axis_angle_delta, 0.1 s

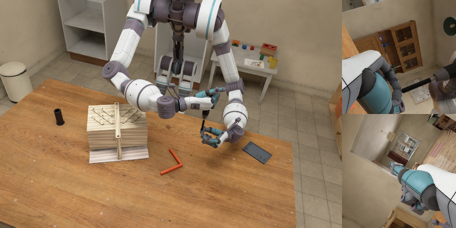R 546 344 440, -91 40 10, 41 91 4, 0, tips 85 117 99, 31 51 84, 7 48 79. L 624 315 228, 18 -93 31, -98 -20 -3, 0, tips 24 -50 132, 28 -66 135, 9 -55 83. Base. Camera 1587 381 1150, -74 -17 -65, -29 95 8

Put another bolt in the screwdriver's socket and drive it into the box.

right position: -0.1 0.0 0.1; rotation: 0.25 -0.96 0.14 0.2; thumb: -0.1 0.1 0.0; index: 0.0 0.1 -0.4; middle: 0.0 0.2 -0.4
left position: 0.0 0.0 0.0; rotation: 0.71 0.71 0.00 2.5; gripper: 0.0; thumb: 0.1 -0.2 -0.1; index: 0.1 0.3 -0.1; middle: 0.0 0.1 0.0
